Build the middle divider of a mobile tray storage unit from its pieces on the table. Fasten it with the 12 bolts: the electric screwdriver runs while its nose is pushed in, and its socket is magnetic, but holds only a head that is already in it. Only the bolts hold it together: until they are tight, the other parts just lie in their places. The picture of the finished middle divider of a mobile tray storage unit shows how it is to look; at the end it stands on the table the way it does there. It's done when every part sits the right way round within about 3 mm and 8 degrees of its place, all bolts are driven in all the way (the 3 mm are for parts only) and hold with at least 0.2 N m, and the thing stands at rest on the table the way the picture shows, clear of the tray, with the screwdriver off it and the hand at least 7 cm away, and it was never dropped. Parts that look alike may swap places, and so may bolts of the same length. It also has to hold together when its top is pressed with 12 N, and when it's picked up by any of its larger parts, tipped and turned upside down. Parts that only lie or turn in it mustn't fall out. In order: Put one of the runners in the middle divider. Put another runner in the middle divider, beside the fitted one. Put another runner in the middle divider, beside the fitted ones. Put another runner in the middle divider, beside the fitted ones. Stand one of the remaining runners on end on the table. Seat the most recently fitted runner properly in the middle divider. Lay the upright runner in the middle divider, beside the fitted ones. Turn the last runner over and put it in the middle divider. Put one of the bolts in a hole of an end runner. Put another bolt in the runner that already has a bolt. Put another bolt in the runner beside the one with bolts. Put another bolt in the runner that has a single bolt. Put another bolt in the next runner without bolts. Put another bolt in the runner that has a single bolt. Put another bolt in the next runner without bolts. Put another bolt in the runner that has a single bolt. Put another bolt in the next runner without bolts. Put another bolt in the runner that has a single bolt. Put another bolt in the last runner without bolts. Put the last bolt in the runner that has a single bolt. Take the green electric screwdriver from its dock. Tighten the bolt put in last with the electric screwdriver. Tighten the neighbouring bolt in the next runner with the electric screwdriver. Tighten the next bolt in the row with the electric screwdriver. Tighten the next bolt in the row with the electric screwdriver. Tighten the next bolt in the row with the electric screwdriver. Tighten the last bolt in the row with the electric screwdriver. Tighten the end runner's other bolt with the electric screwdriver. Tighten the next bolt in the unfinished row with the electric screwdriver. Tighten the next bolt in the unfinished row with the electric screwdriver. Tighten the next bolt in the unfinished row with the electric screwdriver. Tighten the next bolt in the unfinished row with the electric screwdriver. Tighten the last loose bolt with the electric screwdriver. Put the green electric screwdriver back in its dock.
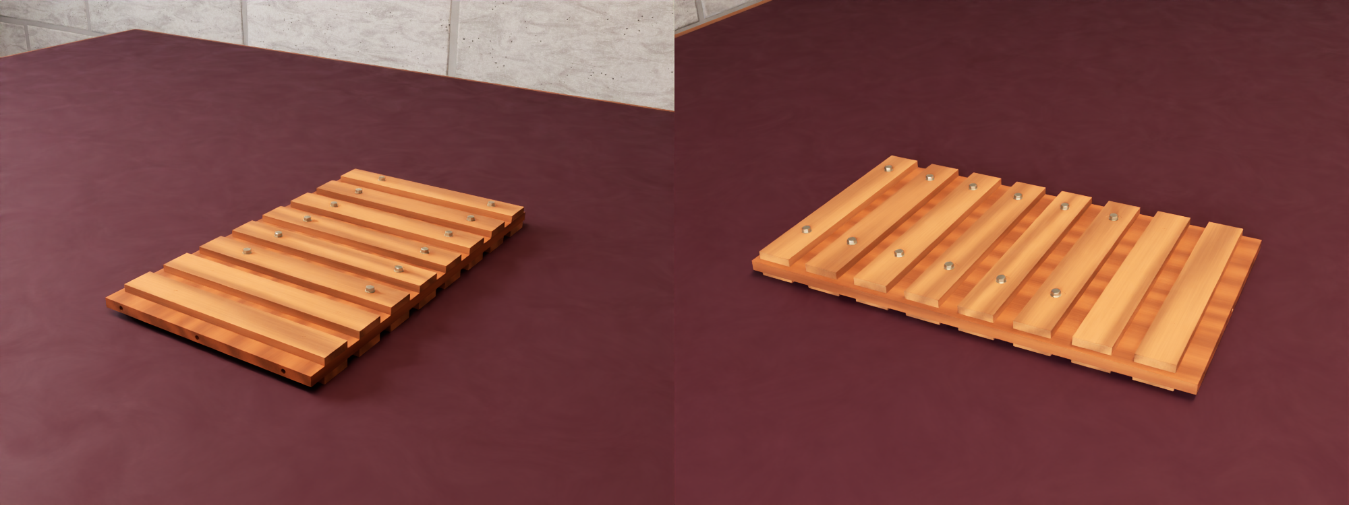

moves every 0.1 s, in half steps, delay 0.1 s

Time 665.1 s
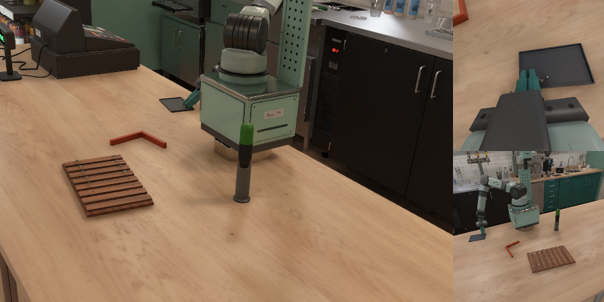C524 R471681751431562463452500588006e546574752

R495474491501498497500
R489466481502494496500
R477456465505488493500
R465450448506484490500
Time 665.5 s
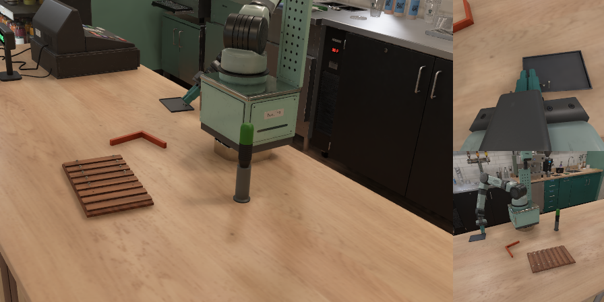C524 R470675748433563462450500587006e545568751

R456452436508482486500
R450456425512478484500
R444458419513476483500
R445462417513476483500
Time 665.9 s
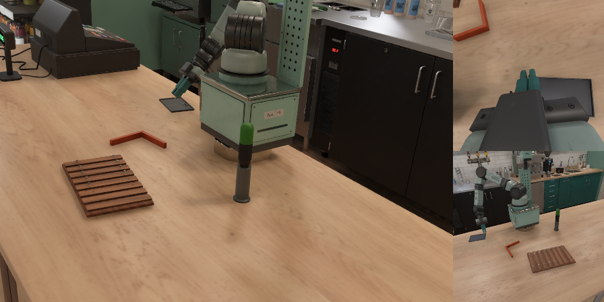C524 R461666734445572458438500579006e533554749

R444462412513476483500
R445464409514474485500
R448472410515474486500
R450482411517474485500
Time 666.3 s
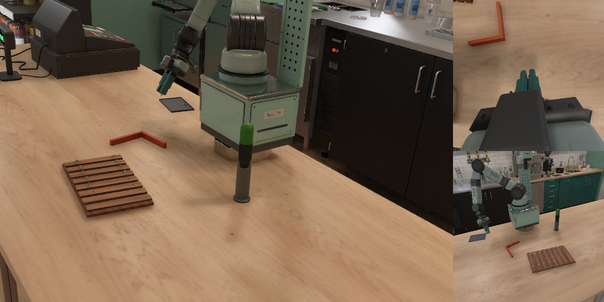C524 R449658716462582458426500567006e512539741

R452490410520474486500
R455494406520474486500
R455498399521472488500
R461502398522472487500
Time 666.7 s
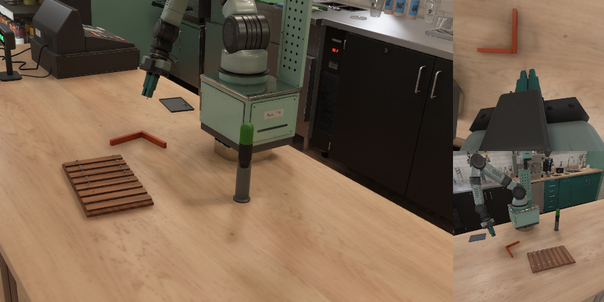C524 R439656697478591464414500552006e488530726

R467502396523472489500
R474502395524472490500
R480502398523472491500
R485500395523472491500
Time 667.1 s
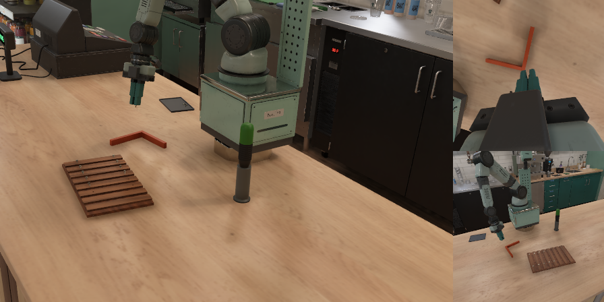C524 R433657676491597476406500534006e467524700

R490498392524470493500e467488336
R494498390526470497500e485494340
R499500392526472497500
R502502392524472498500
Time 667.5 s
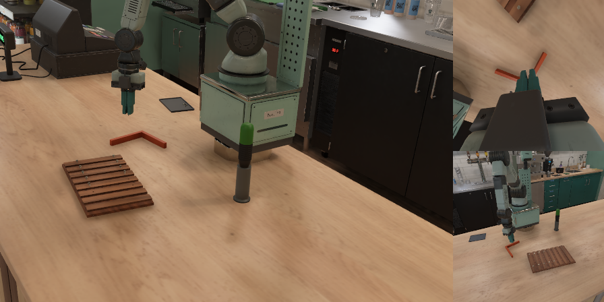C524 R431657654498600492401500514006e460522668

R509504395524472498500
R511506396525472499500
R516512396524472502500
R518520395524474502500
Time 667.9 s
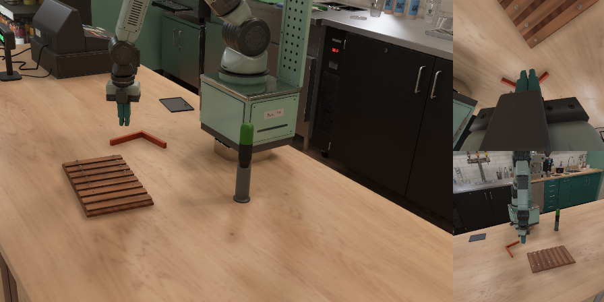C524 R433658633500600510400500495006e464524636

R521528397523474503500
R524532398524474505500
R525532404522474506500
R529534402520474507500
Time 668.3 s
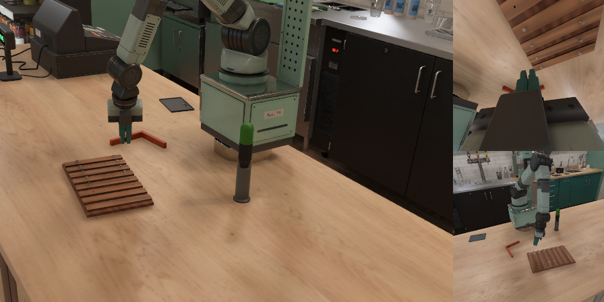C524 R437663612494597525403500476006e475533610

R525534404518476508500
R524536405518478508500e568568421
R521536421516482507500
R518532439512486505500
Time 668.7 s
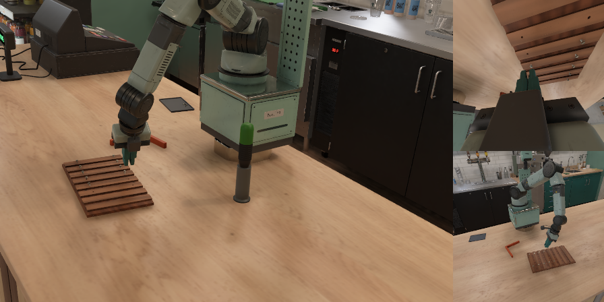C524 R443670593484592537408500461006e489545592

R511524463506490503500
R507516480
R502510492501498502500
hold
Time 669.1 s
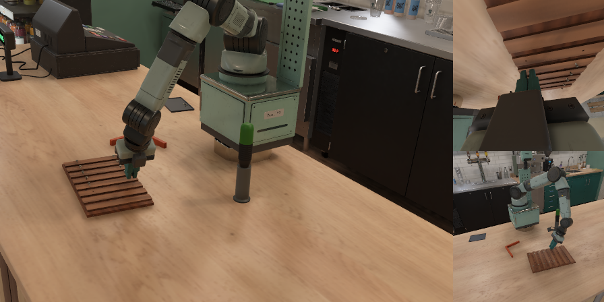C524 R445675586480590540411500455006e495554585

hold
hold
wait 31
R499502503
R498504504
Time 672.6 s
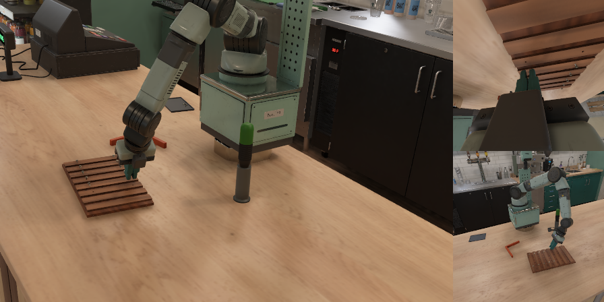C524 R445675585480589540411500455006e495554585

R497508506
R496510509
R497512511
R498514508
